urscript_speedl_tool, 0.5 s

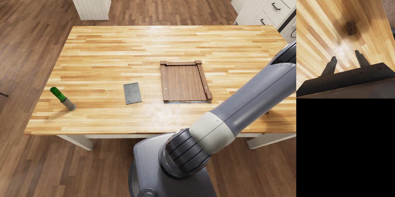R 612 646 410, 0 100 0, -30 0 -96, 60. Base. Camera 1481, 0 86 51, 100 0 0

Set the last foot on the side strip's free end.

speedl(in_tool([0.127, 0.076, 0.004, -0.01, 0.01, 0.13]), a=5)
rq_move(115)
set_base([0.000, 0.000, 0.000])
